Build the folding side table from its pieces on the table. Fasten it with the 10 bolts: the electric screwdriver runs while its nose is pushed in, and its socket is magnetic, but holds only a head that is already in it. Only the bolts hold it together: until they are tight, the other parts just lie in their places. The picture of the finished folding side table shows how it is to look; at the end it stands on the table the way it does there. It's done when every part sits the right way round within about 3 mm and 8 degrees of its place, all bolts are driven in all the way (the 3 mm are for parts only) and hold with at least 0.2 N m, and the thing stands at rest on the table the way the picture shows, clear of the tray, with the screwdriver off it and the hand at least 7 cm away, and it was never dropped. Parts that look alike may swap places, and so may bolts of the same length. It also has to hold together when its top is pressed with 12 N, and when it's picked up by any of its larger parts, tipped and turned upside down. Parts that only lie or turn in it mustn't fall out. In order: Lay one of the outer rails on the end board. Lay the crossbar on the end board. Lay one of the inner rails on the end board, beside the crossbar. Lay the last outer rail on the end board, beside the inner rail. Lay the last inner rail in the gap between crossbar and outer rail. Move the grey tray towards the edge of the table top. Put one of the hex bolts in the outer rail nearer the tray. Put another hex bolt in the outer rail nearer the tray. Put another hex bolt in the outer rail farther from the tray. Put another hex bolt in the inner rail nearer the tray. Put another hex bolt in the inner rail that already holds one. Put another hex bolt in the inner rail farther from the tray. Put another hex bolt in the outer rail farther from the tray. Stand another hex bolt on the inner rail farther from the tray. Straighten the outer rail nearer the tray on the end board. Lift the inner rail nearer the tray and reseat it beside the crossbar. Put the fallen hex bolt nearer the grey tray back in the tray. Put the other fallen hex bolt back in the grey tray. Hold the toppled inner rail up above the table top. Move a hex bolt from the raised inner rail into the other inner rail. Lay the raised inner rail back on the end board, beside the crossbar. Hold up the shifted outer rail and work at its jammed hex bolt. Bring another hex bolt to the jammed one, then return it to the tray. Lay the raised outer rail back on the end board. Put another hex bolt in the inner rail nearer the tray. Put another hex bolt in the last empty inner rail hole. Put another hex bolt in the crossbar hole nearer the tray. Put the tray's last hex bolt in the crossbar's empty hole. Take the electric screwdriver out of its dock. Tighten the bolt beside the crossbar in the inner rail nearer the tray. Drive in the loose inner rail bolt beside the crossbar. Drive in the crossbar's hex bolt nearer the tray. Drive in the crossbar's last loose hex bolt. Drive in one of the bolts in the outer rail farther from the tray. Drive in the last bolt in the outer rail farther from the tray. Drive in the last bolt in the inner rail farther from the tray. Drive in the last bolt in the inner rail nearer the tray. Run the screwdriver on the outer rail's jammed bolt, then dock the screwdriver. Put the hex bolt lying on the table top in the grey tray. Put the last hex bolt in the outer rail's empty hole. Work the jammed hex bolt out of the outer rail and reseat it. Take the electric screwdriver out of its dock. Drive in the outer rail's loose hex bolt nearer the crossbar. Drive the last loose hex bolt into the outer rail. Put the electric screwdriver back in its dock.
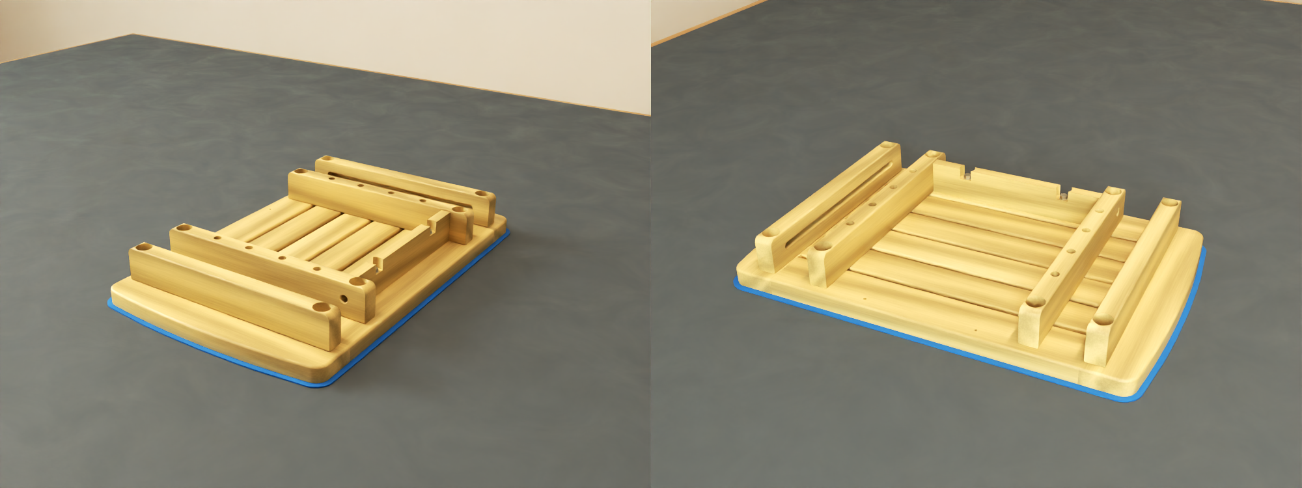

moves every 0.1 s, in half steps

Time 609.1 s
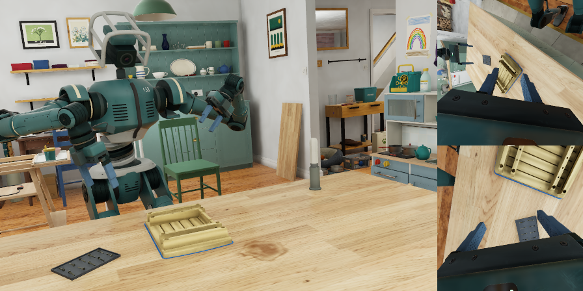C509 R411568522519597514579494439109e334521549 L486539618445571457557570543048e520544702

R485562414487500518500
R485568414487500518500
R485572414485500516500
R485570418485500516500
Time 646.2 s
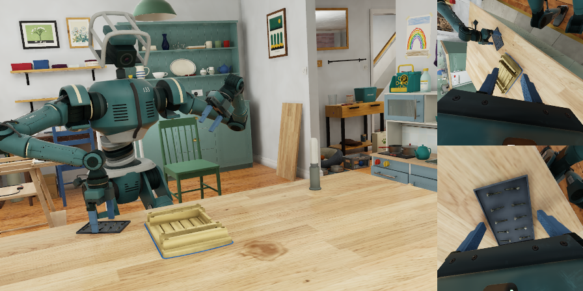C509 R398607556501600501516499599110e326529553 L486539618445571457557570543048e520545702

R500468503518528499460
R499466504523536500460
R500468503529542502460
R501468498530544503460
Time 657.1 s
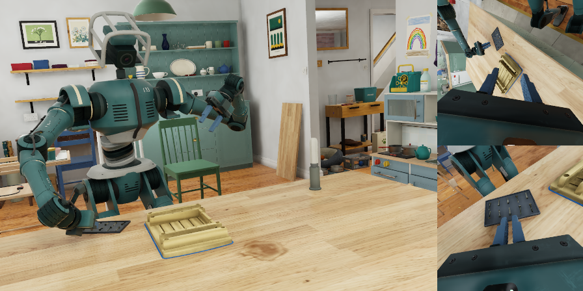C509 R396602540515551585598501482010e352540550 L486539618445571457557570543048e520545702

R503510535
R507514538
R507514533
R503512525
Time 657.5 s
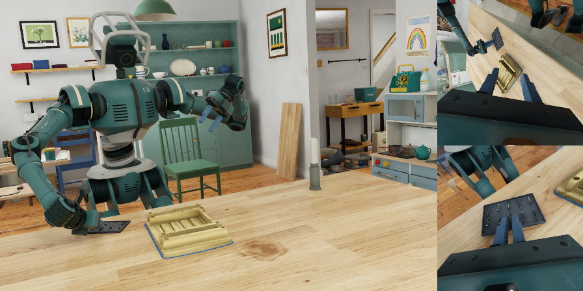C509 R397604548515550585598501482010e346541551 L486539618445571457557570543048e520545702

R502510517
R503510510
R502510504
R500508500
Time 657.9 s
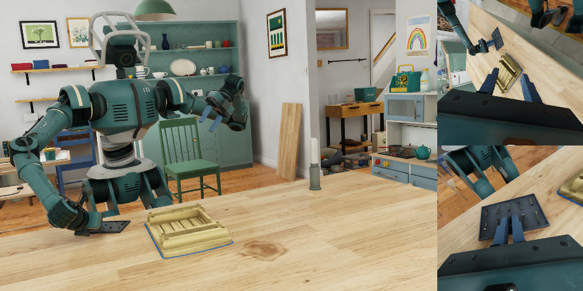C509 R397606550515550585598501482010e345542552 L486539618445571457557570543048e520545702

R500506500
hold
hold
R500502500500500500490
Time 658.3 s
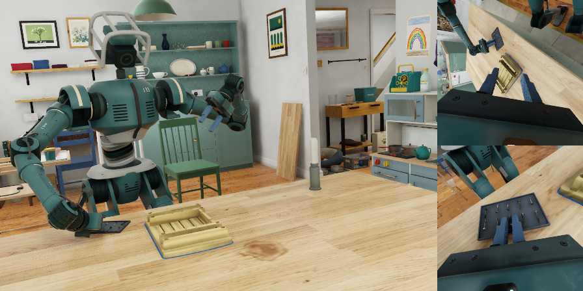C509 R397607550515550585598501482010e346542552 L486539618445571457557570543048e520545702

hold
hold
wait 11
R500498500
R500486500
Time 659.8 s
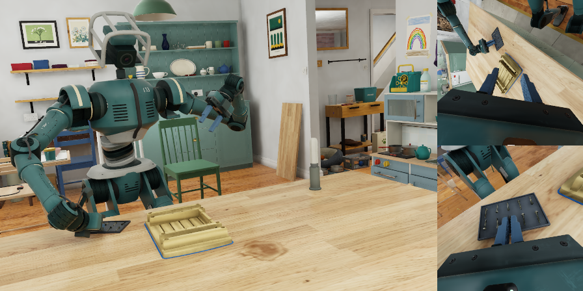C509 R397607550515550585598501482006e346542552 L486539618445571457557570543048e520545702

R504470501
R520456507491500498500
R538450513479498494500
R559454518467496490500
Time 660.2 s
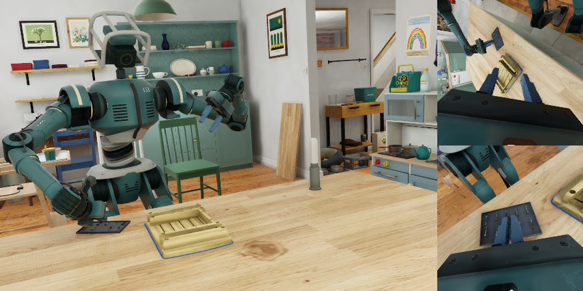C509 R401599552516556581598498483006e341537551 L486539618445571457557570543048e520545702

R577464518457496487500
R584472521451494485500e499464492
R583476523448492486500
R583482523446490489500
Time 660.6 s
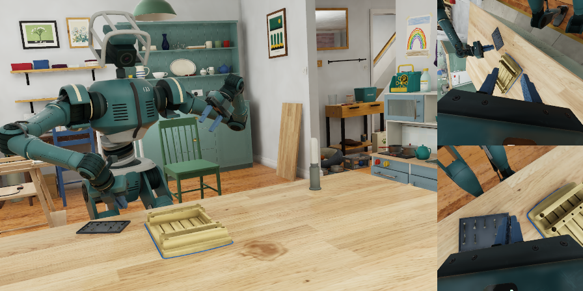C509 R419592556519579558598483491006e340529549 L486539618445571457557570543048e519544702

R584486521444488490500
R585486520445488493500
R589486518445486493500
R587488518445486496500
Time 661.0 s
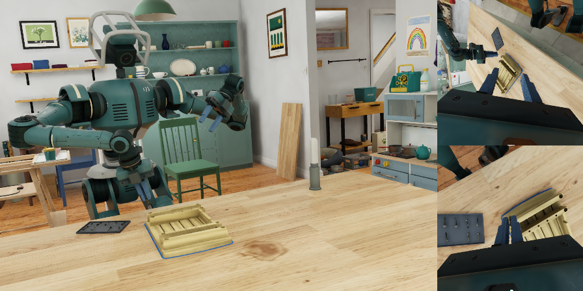C509 R437589561520595523597477509006e352525546 L486539618445571457557570543048e519544702

R584492519444486500500
R584494516443486502500
R584496516445486503500
R587498518450486507500e628478530
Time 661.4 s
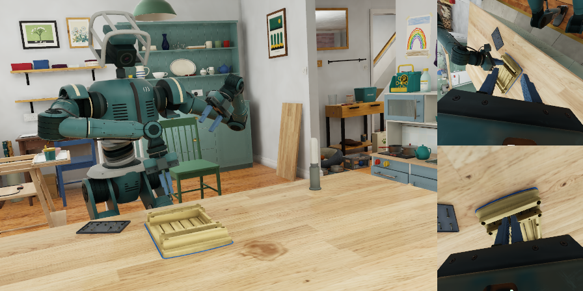C509 R456587565519597485595486528006e376521547 L486539618445571457557570543048e519544702

R585504520454488508500
R577512521465492506500
R563522520479494504500
R540528513490496503500
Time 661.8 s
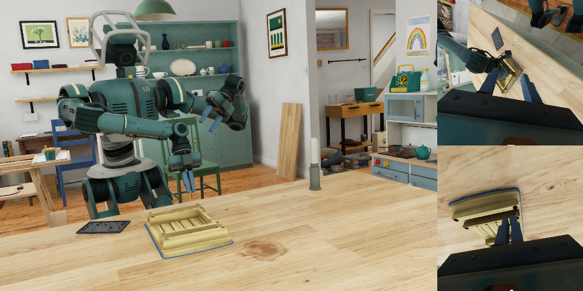C509 R472589570516591462593499536006e399520557 L486539618445571457557570543048e519544702

R520528507
R506518502
hold
hold
